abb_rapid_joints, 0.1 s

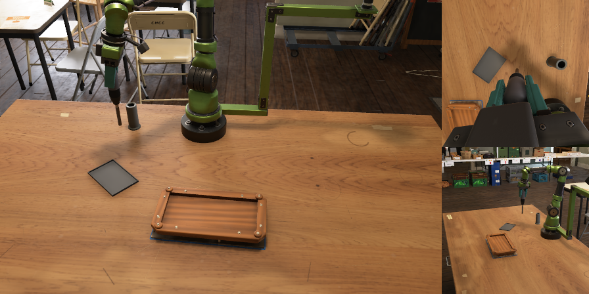R joints 16 -17 -31 115 -41 83 17, 153 -265 281, 3 -22 -97, -99 -11 0, 35. Camera 1166 121 830, -79 -4 -61, -6 100 1
MoveAbsJ [16.2,-16.9,-31.3,114.6,-41.3,83.2,17.3], vmax, fine, tool0;
g_MoveTo 34.8;

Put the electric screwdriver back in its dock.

MoveAbsJ [21.6,-21.1,-32.3,115.7,-45.7,87.0,19.9], vmax, fine, tool0;
g_MoveTo 24.7;
